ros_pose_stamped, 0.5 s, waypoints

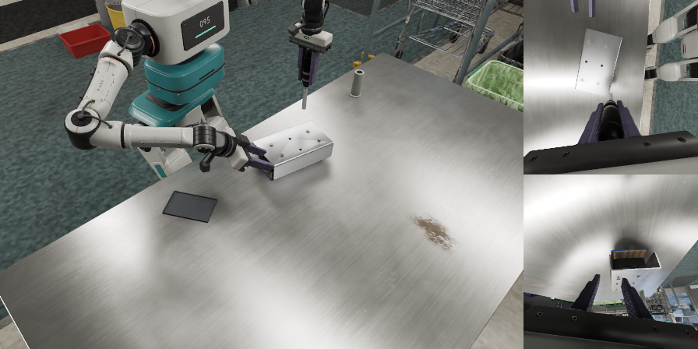R 493 -157 875, 30 69 -65, -84 52 16, 50. L 461 131 1009, 1 0 -100, -100 5 0, 30. Base. Camera 1008 -952 1745, -39 59 -70, 83 56 1
right_pose: {position: {x: 0.4929, y: -0.1572, z: 0.8752}, orientation: {x: -0.416, y: 0.809, z: 0.263, w: 0.322}}
right_gripper: {position: 0.0502}
left_pose: {position: {x: 0.4608, y: 0.1313, z: 1.0088}, orientation: {x: -0.689, y: 0.724, z: -0.001, w: 0.003}}
left_gripper: {position: 0.0304}
base: {forward: 0.0000, left: 0.0000, turn_left: 0.000}

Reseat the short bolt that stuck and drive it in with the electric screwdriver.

right_pose: {position: {x: 0.5043, y: -0.1121, z: 0.8750}, orientation: {x: -0.367, y: 0.915, z: 0.125, w: 0.112}}
right_gripper: {position: 0.0195}
left_pose: {position: {x: 0.4608, y: 0.1315, z: 1.0094}, orientation: {x: -0.689, y: 0.724, z: -0.001, w: 0.001}}
left_gripper: {position: 0.0141}
base: {forward: -0.0001, left: -0.0001, turn_left: 0.000}
